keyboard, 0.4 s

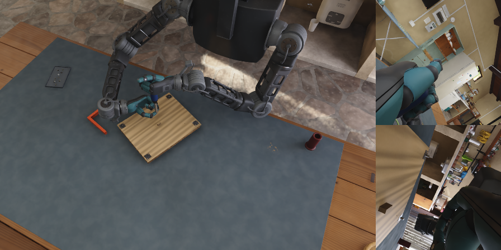R -132 1045 740, 88 21 -42, 44 -3 90, 0, tips 18 39 106, 20 51 108, 7 44 67, -10 41 60. L -189 838 775, -86 -4 51, 51 5 86, 0, tips 54 -100 78, 22 -39 75, 5 -39 76, -11 -36 74. Base. Camera 1172, 0 84 54, 100 0 0

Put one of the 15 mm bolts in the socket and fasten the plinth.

L> a1 f1
